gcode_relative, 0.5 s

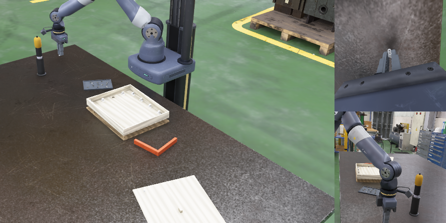R 423 -384 41, 0 0 -100, -5 -100 0, 9. Base. Camera 1515 1593 1062, -60 -59 -54, -73 68 5

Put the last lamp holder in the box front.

G91 G1 X9.2 Y105.7 Z33.8 A-0.2 B0.1 C-16.4 S7.4
